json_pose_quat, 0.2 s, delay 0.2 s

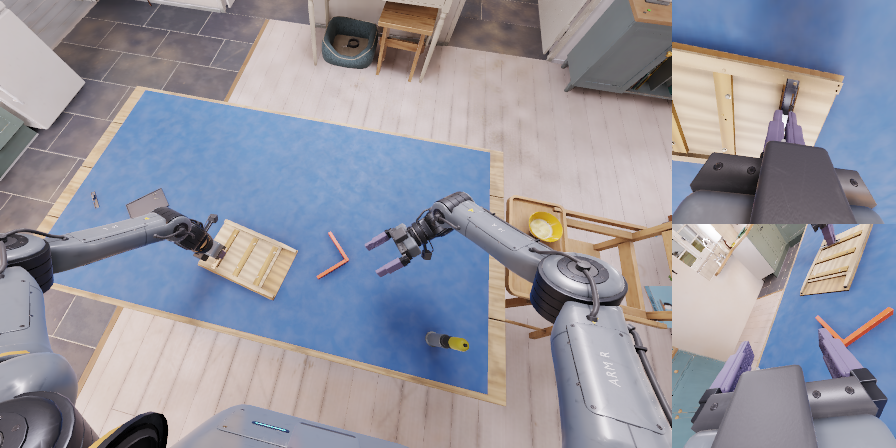R 411 -64 202, -57 73 -38, 80 38 -47, 94. L 354 473 38, 0 0 -100, 20 98 0, 7. Base. Camera 215 12 933, 35 8 -93, 21 -98 0
{"right": {"position": [0.411, -0.064, 0.202], "rotation": [0.546, -0.546, -0.627, -0.104], "gripper": 0.094}, "left": {"position": [0.354, 0.473, 0.038], "rotation": [0.001, 0.102, 0.995, 0.002], "gripper": 0.007}, "base": [0.000, 0.000, 0.000]}

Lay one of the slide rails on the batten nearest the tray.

{"right": {"position": [0.410, -0.065, 0.202]}, "left": {"position": [0.354, 0.473, 0.033], "gripper": 0.019}}
